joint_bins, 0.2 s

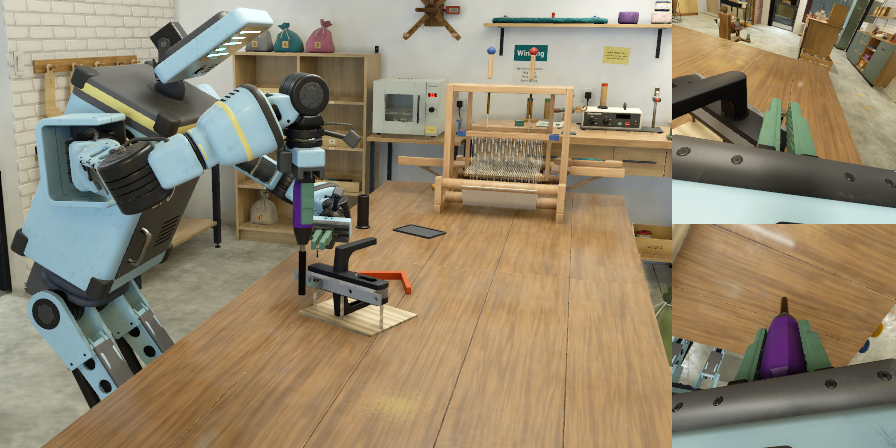R joints 119 51 -67 88 -89 115 7, 531 -350 326, 0 0 -100, 50 -87 0, 34. L joints 66 48 -61 108 -45 36 -81, 446 47 159, 4 -99 -13, -100 -4 1, 8. Torso joints 410. Base. Camera 906 -1600 637, -24 94 -24, 97 25 1

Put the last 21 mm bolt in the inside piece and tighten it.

128 128 128 128 128 128 128 0 125 126 128 125 128 129 125 1 128 128 128 128
